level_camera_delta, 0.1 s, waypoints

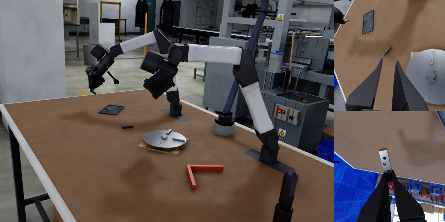R -374 421 1572, -61 76 -23, 65 32 -69, 10. L -4 289 1199, -28 63 72, 71 64 -28, 23. Camera 531, 2 31 95, 100 -6 0

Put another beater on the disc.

R502480438490488515491 L478467498522486485504
